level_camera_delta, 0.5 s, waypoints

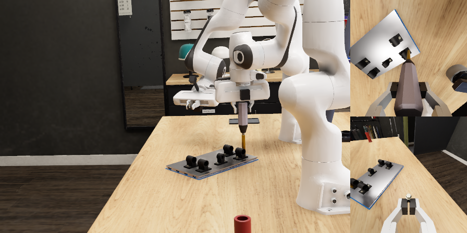R 43 431 2118, -42 32 -85, -89 0 45, 3. L 230 403 1878, 0 100 1, 99 -1 12, 33. Camera 600, -1 22 98, 100 5 0

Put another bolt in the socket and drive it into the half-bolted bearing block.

R469495400488489506497 L500504500500500500490
